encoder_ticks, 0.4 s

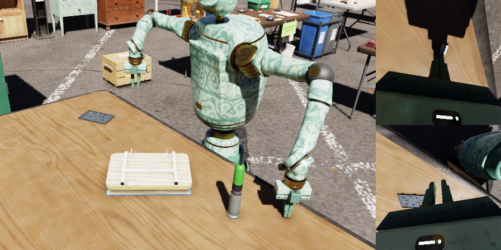R joints 111 77 -120 134 106 -90 23, 346 -326 131, 0 -1 -100, -86 50 0, 16. L joints 51 107 -100 89 124 -40 42, 169 664 17, 0 1 -100, -88 47 0, 1. Torso joints 293. Base. Camera 963 1350 849, -43 -77 -47, -89 46 6
3314,2930,686,3567,3252,1022,2315,16,2624,3261,909,3060,3454,1591,2521,1,293,0,0,2048

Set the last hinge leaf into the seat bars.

3313,2930,686,3567,3251,1022,2314,16,2613,3307,962,3105,3445,1545,2558,0,293,0,0,2048
